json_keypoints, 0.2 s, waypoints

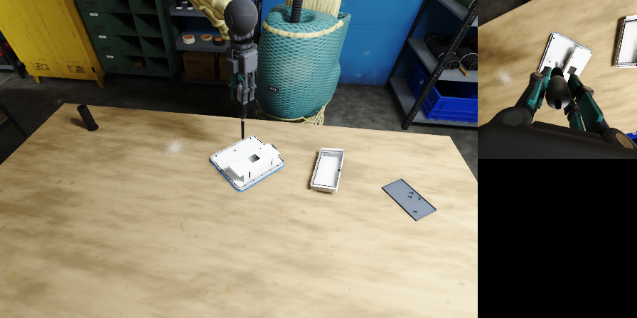R 604 83 282, 1 3 -100, 21 98 3, 32. Base. Camera 1209 474 750, -57 -38 -73, -55 83 -1
{"arm": {"points": [603.3, 79.9, 401.8, 598.7, 57.7, 281.1, 609.5, 108.9, 282.6]}, "base": [0.0, 0.0, 0.000]}

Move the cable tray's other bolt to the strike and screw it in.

{"arm": {"points": [590.9, 67.0, 375.7, 588.9, 58.9, 255.6, 595.2, 78.1, 255.9]}}
